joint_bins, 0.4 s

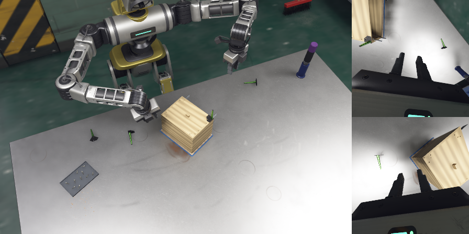R joints 91 35 -89 92 -72 85 -125, 437 -90 948, -19 25 -95, -1 97 25, 34. L joints 113 65 -93 106 104 -105 68, 400 310 1057, 0 1 -100, -44 90 0, 30. Torso joints 379. Base. Camera 1249 -285 2148, -53 20 -82, 37 93 -1

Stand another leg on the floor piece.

113 129 117 88 146 162 108 79 128 128 128 128 128 128 128 69 128 128 128 128
